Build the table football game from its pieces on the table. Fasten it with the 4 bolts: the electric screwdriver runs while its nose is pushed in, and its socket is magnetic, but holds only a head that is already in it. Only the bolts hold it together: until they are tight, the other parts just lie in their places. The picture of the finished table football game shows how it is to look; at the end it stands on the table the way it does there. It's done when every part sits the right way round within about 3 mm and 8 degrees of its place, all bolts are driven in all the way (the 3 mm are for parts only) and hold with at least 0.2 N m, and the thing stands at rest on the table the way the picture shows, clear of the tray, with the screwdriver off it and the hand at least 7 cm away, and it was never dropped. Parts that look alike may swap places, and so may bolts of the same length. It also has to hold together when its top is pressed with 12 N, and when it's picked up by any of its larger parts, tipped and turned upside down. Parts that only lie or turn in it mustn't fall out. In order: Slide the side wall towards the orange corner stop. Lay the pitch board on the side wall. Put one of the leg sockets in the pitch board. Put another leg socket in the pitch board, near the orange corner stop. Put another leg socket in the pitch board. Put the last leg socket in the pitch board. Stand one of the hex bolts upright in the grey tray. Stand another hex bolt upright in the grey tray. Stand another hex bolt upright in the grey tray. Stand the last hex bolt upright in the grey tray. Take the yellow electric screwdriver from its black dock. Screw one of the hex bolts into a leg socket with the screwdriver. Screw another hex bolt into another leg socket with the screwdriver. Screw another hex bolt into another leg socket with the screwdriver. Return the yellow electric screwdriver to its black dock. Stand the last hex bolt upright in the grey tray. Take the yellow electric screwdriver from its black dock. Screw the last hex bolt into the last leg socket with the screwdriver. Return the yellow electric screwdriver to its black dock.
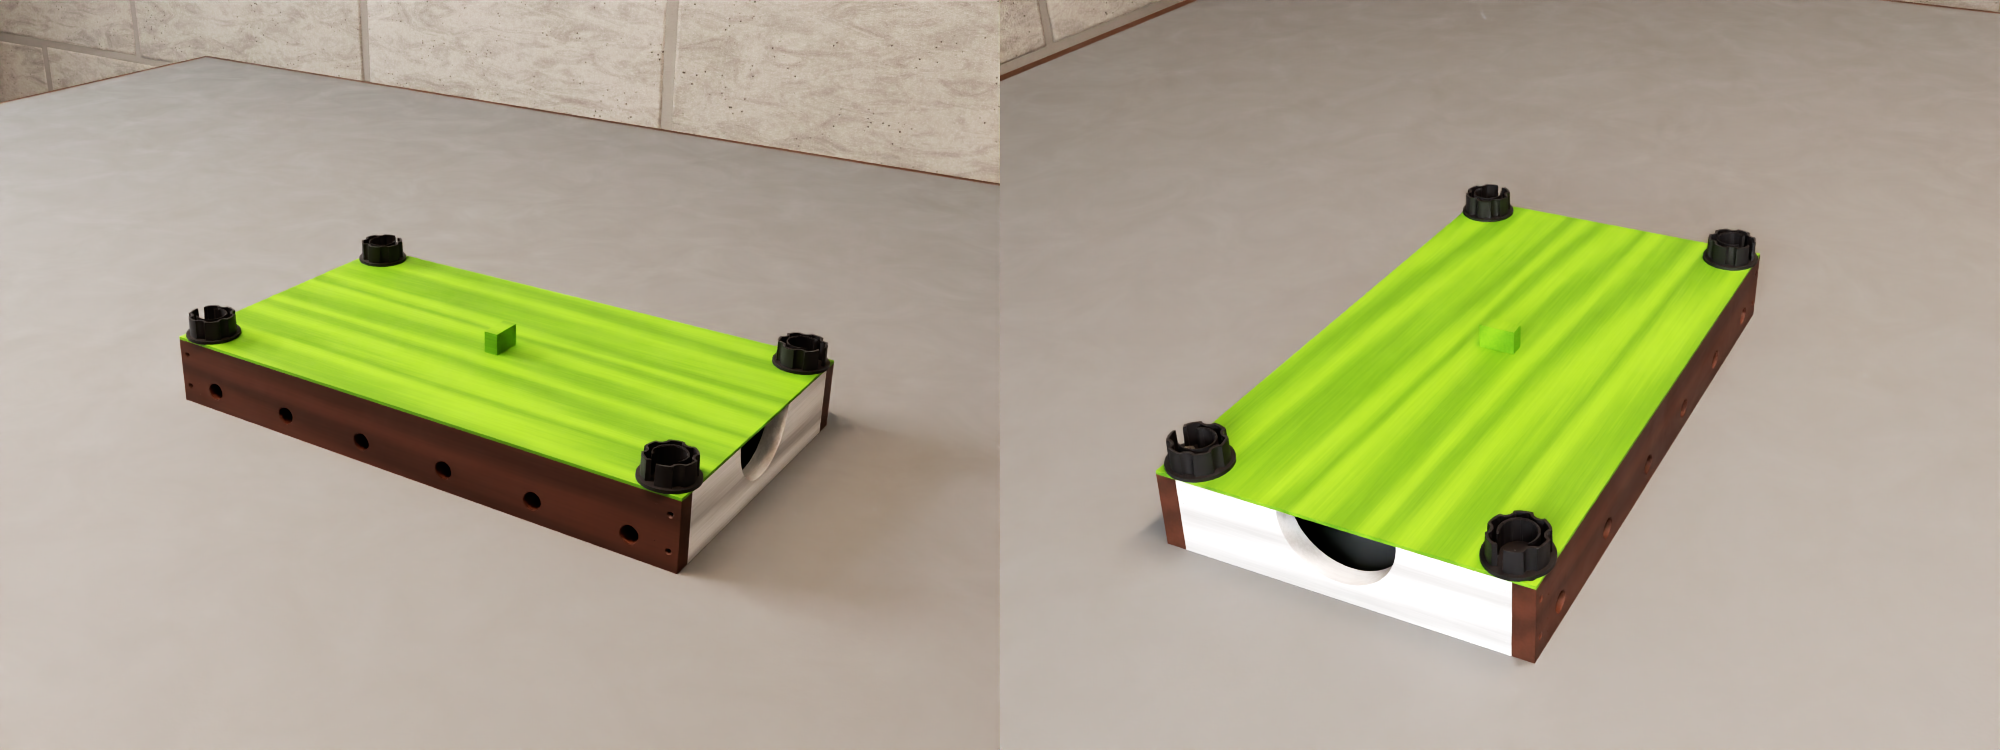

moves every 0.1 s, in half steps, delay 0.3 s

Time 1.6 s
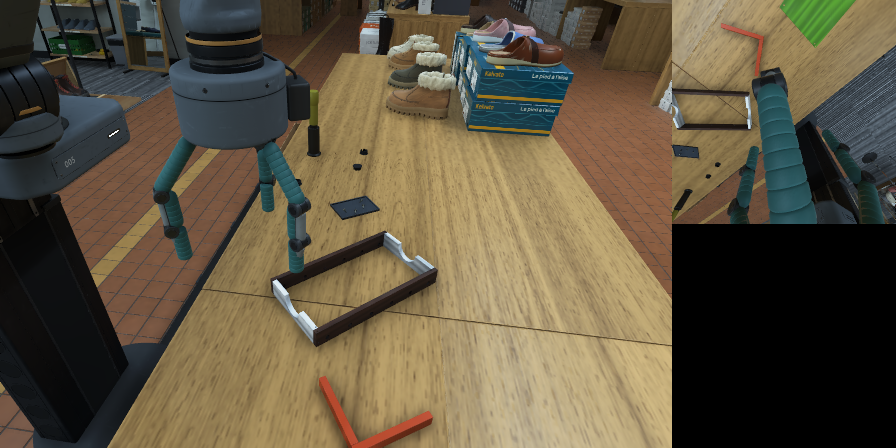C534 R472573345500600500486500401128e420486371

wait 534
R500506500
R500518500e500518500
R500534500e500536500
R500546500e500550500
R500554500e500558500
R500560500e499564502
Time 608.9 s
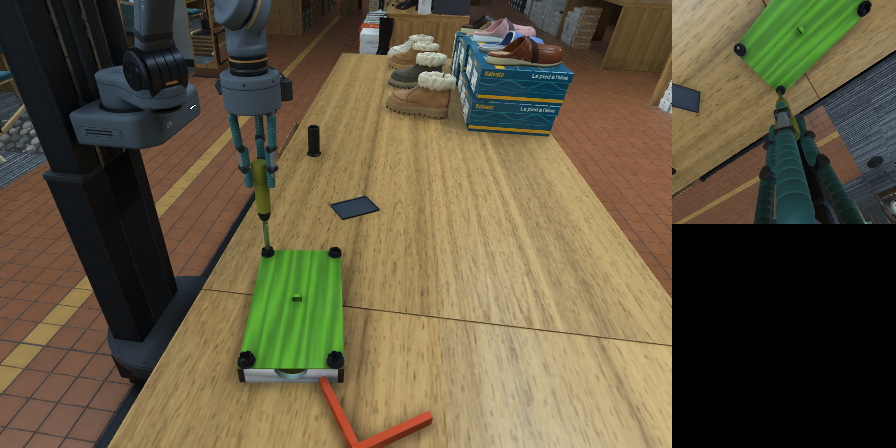C534 R459597429502600498500498400034e419492462

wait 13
R499500497502500501500
R499500497503500499500
R499500497
hold
hold
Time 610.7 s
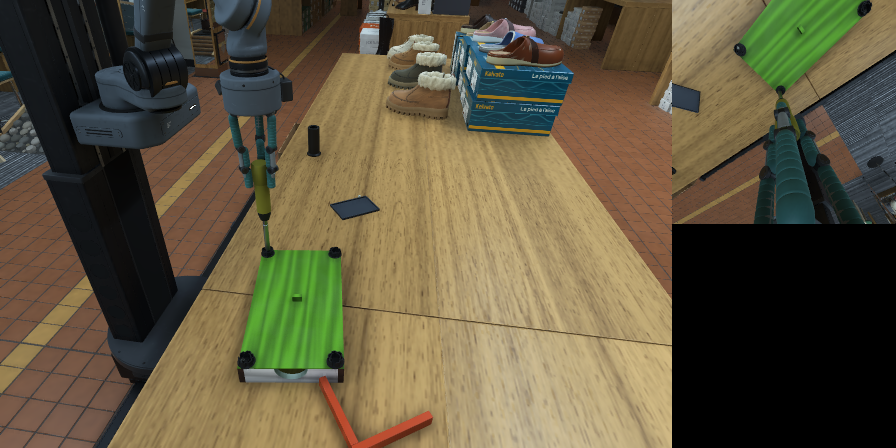C534 R459597429502600498500498400034e419492462

hold
hold
hold
hold
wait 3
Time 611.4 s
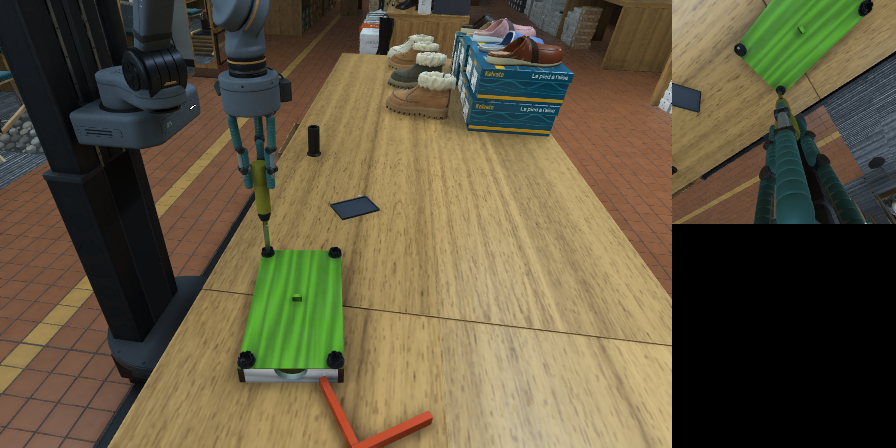C534 R459597429502600499500499400034e419492462

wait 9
R499498502
R501498503
hold
R501498503
hold
hold
hold
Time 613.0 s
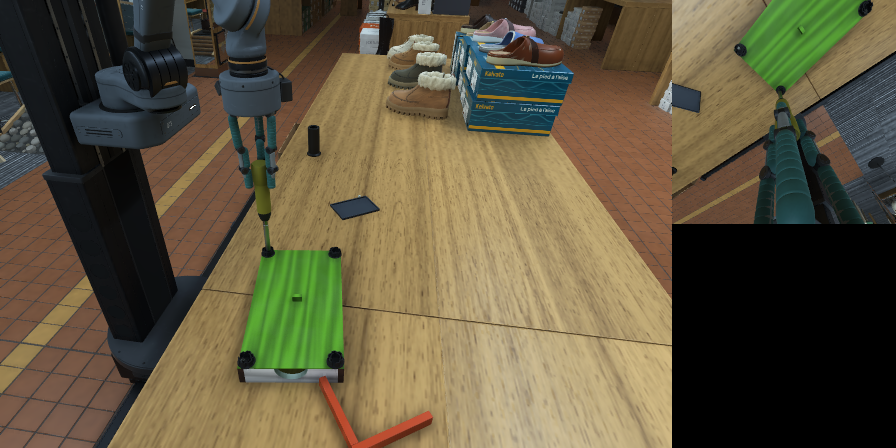C534 R459597429502600498500498400034e419492462

hold
hold
hold
hold
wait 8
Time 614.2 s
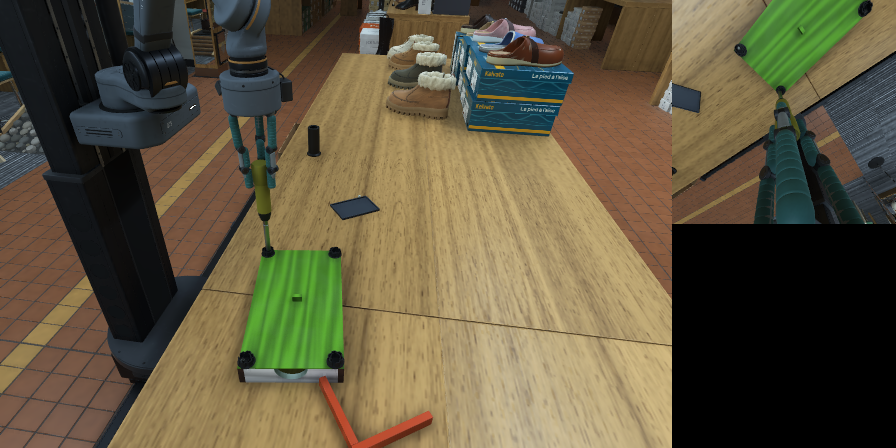C534 R459597429502600498500498400034e419492462

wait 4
R500496500
R499496502
R501498504500500500500
hold
R501498504500500500500
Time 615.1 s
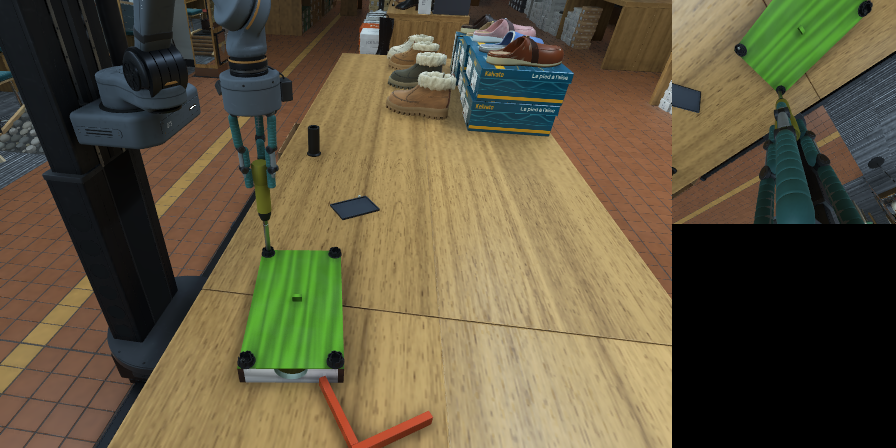C534 R459597429502600498500498400034e419492462

R499498502
hold
hold
hold
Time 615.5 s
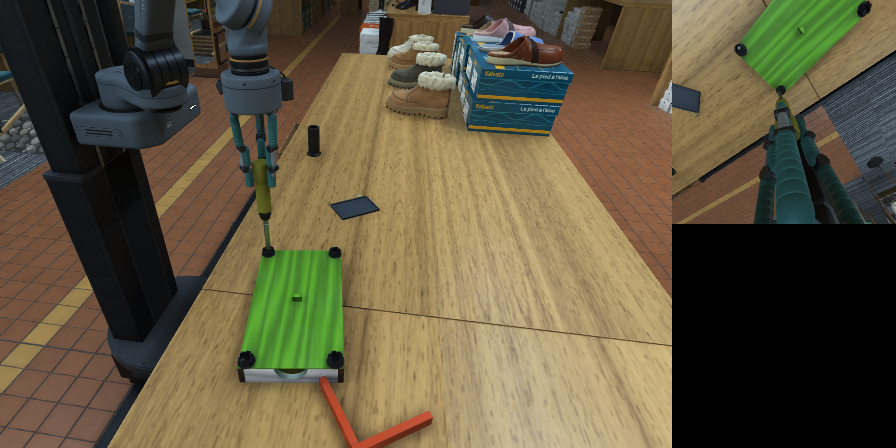C534 R459597430502600497500497400034e419492463

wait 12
R500498500
R503498499502500501500
hold
R500500500500500500500
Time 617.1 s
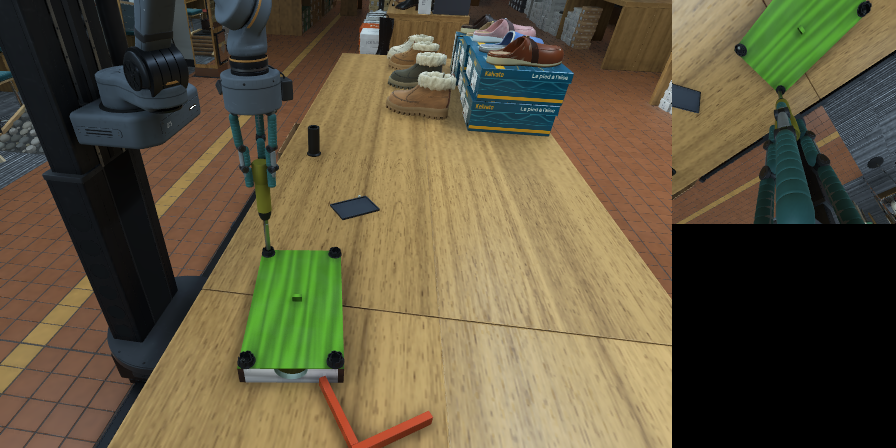C534 R459597430502600497500497400034e419492463

hold
hold
hold
hold
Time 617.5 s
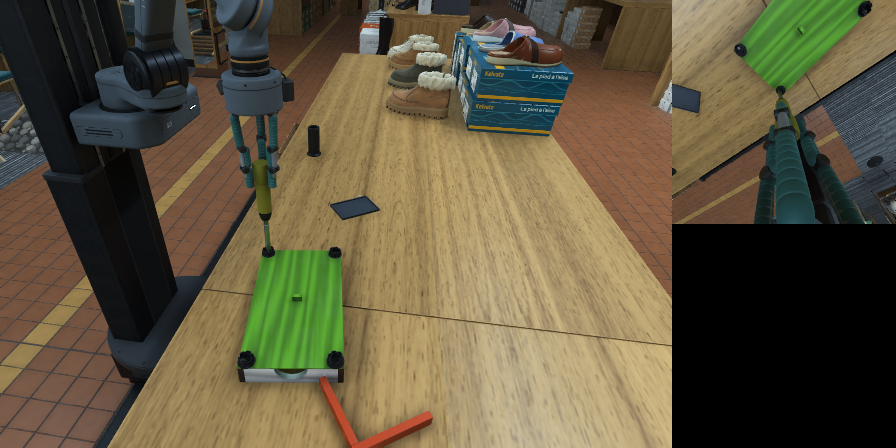C534 R460597429501600498500498400034e419492462

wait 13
R500496500
R501496498
R499496496502500501500
R499498496
hold
hold
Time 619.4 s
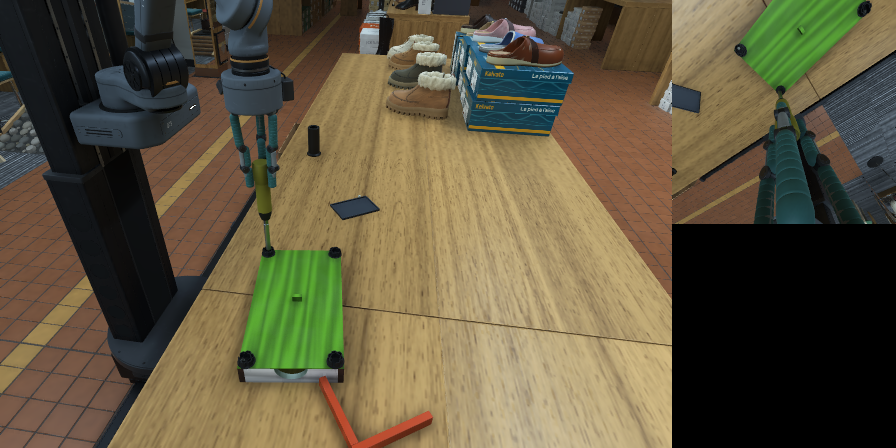C534 R460596429501600498500498400034e419492462

hold
hold
hold
hold
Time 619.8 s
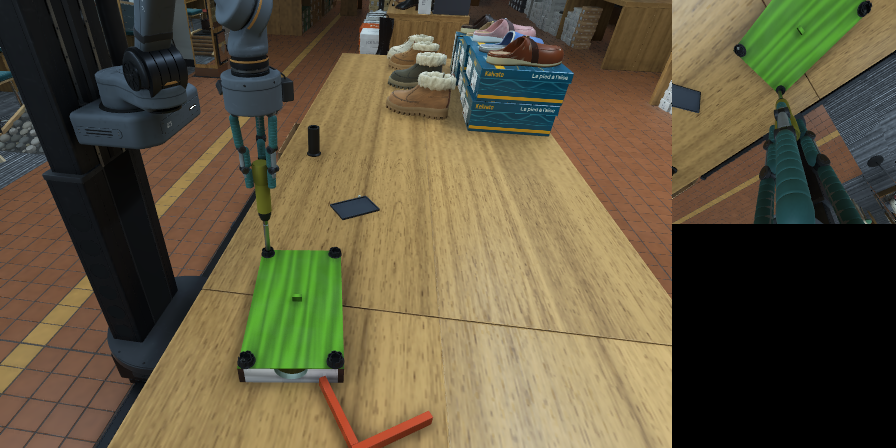C534 R459596429501600499500499400034e419493462

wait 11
R500506500
R500514500
R500516500
hold
R500506500
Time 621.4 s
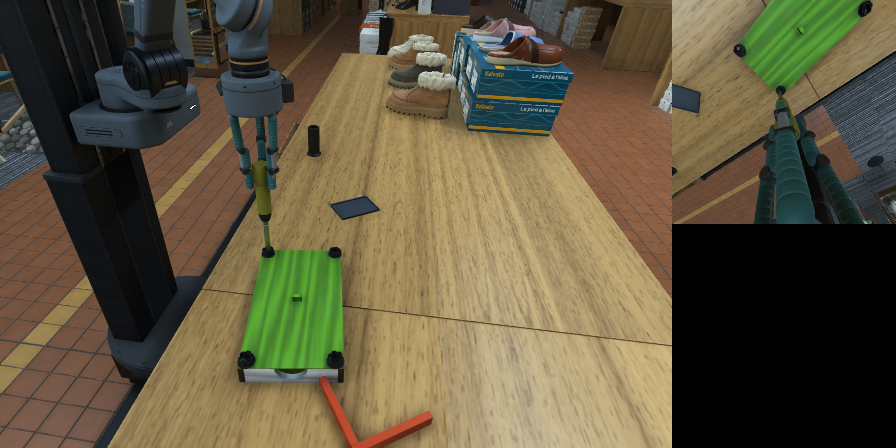C534 R460597429501600499500499400034e420493461

hold
hold
hold
hold
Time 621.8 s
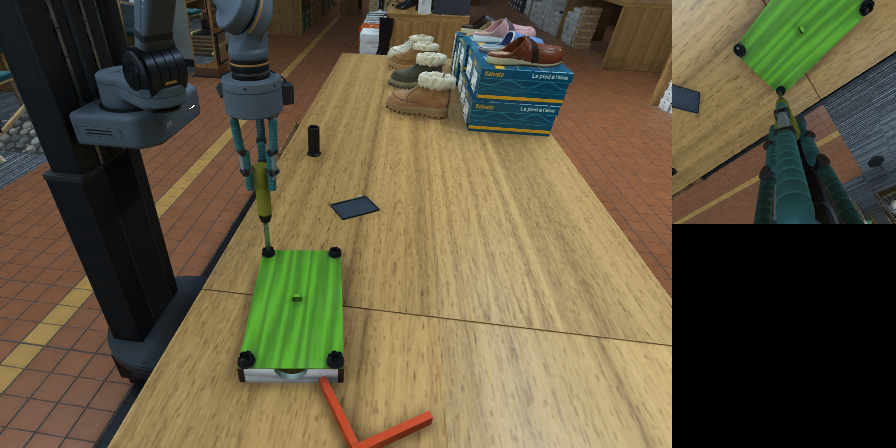C534 R460598429501600499500499400034e420493461

hold
hold
hold
hold
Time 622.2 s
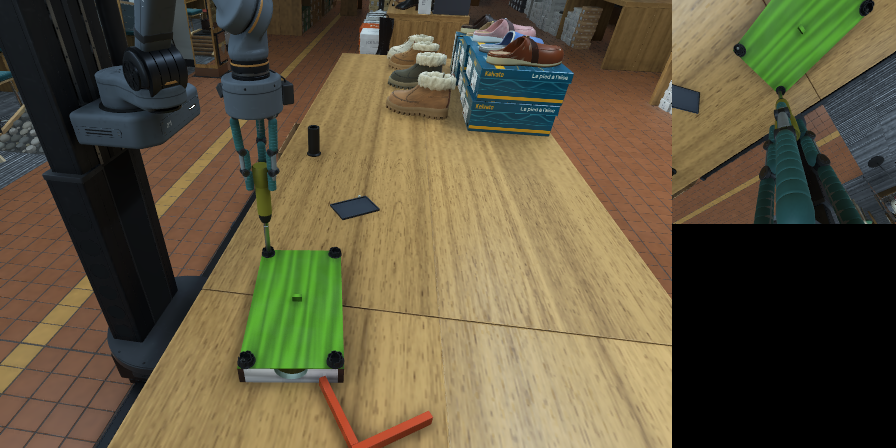C534 R460598429501600499500499400034e420493461

hold
hold
hold
hold
